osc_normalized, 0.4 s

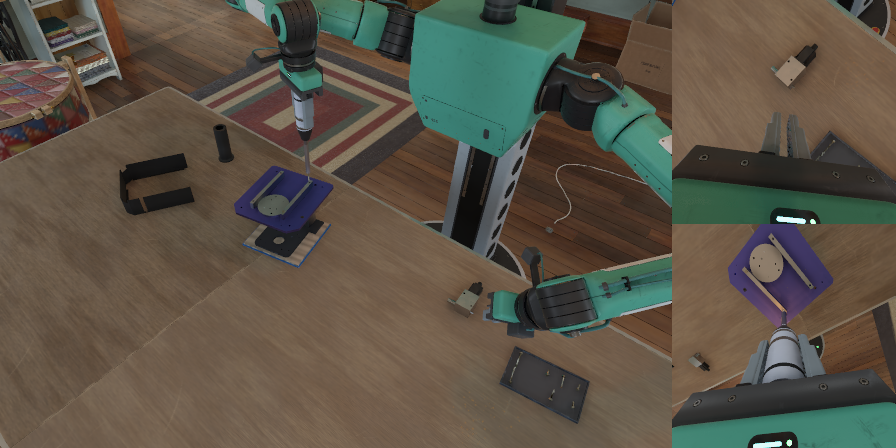R 477 -207 326, 0 1 -100, -34 -94 0, 36. L 509 315 106, -20 -49 -85, -59 75 -30, 9. Base. Camera 1096 444 883, -52 -48 -70, -66 75 -2

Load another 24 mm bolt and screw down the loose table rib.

[0.000, -0.002, -0.004, 0.000, 0.000, 0.000, 0.52, -0.035, 0.579, -0.129, 0.413, -0.283, -0.311, 0.83, 0.000, 0.000, 0.000]
